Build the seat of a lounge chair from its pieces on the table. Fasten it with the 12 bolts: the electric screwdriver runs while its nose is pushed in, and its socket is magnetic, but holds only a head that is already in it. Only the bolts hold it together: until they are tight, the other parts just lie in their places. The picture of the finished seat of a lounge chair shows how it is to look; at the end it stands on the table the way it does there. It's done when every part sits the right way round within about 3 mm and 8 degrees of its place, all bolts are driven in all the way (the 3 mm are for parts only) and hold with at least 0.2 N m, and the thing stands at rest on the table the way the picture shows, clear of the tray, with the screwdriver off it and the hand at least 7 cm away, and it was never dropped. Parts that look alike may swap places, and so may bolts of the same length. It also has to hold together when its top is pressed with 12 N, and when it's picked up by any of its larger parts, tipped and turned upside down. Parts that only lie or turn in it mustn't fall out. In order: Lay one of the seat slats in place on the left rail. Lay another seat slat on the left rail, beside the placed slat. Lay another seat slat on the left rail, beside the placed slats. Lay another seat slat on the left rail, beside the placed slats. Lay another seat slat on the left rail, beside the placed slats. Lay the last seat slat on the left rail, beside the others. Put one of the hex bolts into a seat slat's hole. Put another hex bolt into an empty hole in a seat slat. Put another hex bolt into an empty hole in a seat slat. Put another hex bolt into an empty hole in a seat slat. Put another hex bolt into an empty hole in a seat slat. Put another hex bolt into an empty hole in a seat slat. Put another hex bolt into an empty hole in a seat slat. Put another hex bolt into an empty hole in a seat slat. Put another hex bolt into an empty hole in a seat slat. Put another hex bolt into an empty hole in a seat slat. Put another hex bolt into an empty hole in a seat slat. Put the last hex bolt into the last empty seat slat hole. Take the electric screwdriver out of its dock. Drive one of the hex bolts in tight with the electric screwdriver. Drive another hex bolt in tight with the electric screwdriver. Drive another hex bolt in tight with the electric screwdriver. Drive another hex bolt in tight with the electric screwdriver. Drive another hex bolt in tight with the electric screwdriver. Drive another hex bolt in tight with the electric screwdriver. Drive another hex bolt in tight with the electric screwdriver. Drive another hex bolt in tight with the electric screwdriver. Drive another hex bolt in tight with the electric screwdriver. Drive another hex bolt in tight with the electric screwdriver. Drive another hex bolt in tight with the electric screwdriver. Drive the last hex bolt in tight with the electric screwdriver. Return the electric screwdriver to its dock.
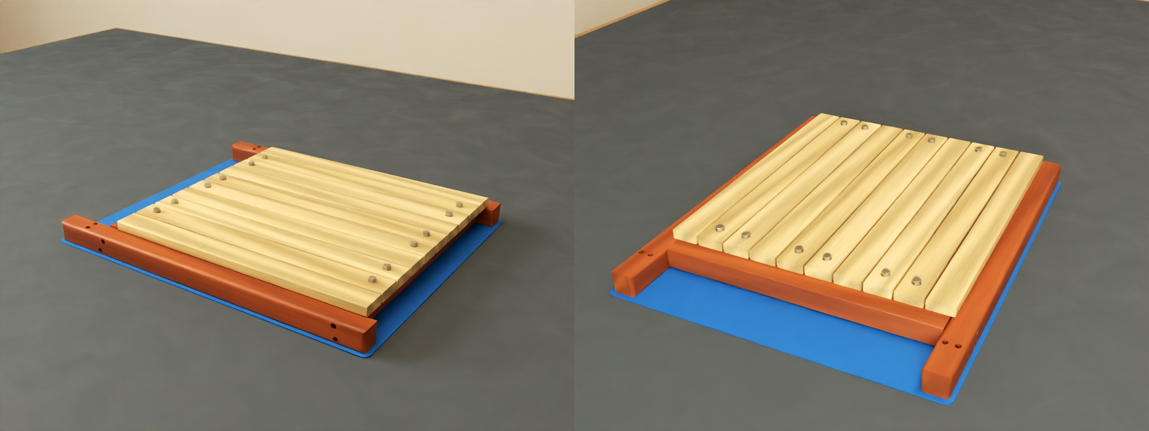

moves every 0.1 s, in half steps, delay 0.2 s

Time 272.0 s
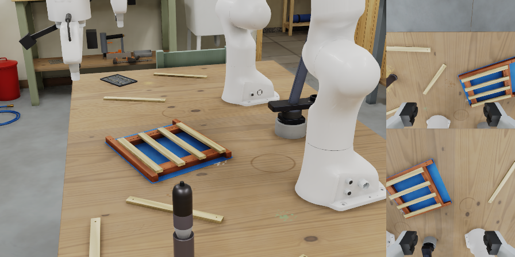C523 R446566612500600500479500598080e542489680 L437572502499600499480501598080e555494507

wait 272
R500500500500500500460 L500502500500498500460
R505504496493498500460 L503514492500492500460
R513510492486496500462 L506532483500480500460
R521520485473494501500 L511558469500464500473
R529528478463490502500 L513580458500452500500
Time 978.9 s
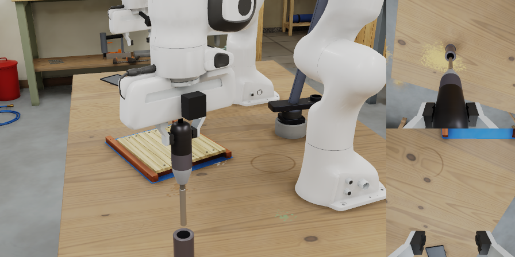C523 R455592657508599488416500445060e559491672 L497580429499600500584501554036e585489501

L498514499
L500530500
L500544500
L498556499
L498562499
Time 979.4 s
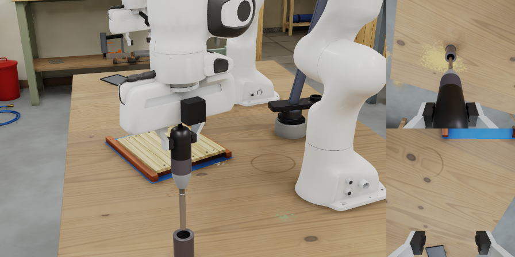C523 R455592657508599488416500445060e559491672 L497583429499600500584501554036e583489501

L498562499
L499562502
L501560503
L502558501
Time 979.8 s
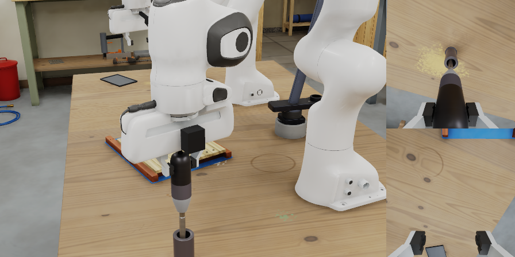C523 R455592657508599488416500445060e559491672 L496596429499600500584500554036e577490498

L502546501
L502530501
L500514500
L500508500
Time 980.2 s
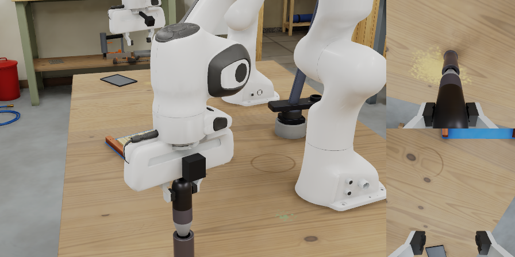C523 R455592657508599488416500445060e559491672 L497608429499600500584500554036e570491495

hold
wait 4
L502506501500500500524
hold
hold
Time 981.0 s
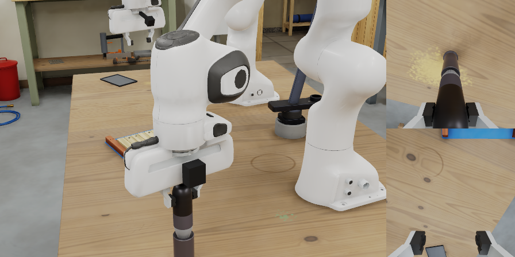C523 R455592657508599488416500445060e559491672 L497610429500600500584500554036e568492494

hold
L500500500
hold
L500496500
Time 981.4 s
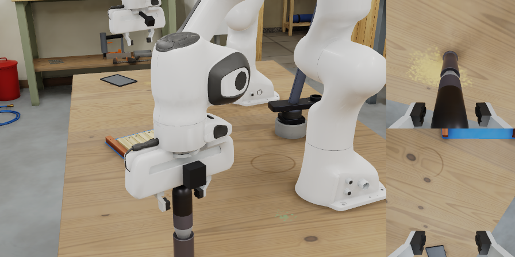C523 R455592657508599488416500445060e559491672 L497611429500600500584500554060e568492494

L500484500
L500466500
L497440501
L497424501
